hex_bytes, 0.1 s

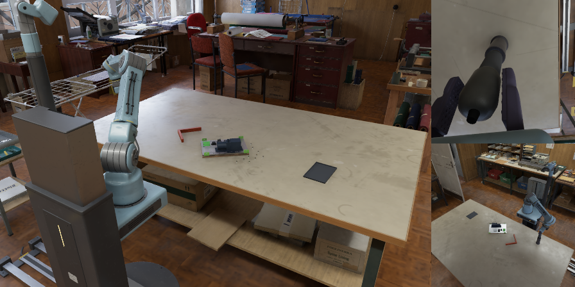R -478 583 1686, 21 97 -14, -54 0 -84, 48. Base. Camera 1543, -1 44 90, 100 2 0

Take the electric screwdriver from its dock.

8008008008008008006A5800800800
